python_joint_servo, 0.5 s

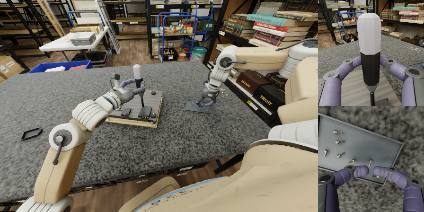R joints 118 69 -127 97 -73 3 -129, 366 -509 781, 7 -4 -100, -41 -91 1, 5, tips 0 -11 130, 0 11 131. L joints 41 -10 -36 94 -28 -39 121, 499 -161 991, 57 -81 -12, -82 -57 1, 25, tips 0 21 145, 0 -21 146. Torso joints 385. Base. Head -29 46. Camera 105 -43 1255, 61 -34 -72, -49 -87 0
right.servo_j([2.067, 1.204, -2.219, 1.696, -1.275, 0.048, -2.256])
right.gripper.move(0.005)
right.move_thumb(0.000, -0.011, 0.130)
right.move_index(0.000, 0.011, 0.131)
left.servo_j([0.709, -0.183, -0.621, 1.647, -0.490, -0.682, 2.112])
left.gripper.move(0.025)
left.move_thumb(0.000, 0.021, 0.145)
left.move_index(0.000, -0.021, 0.146)
torso.move(0.385)
base.move(0.000, 0.000, 0.000)
head.move(-0.513, 0.796)

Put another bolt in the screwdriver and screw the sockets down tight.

right.move_index(0.000, 0.010, 0.131)
left.servo_j([0.698, -0.172, -0.616, 1.658, -0.497, -0.676, 2.113])
left.gripper.move(0.010)
left.move_thumb(0.000, -0.008, 0.131)
left.move_index(0.000, 0.023, 0.118)
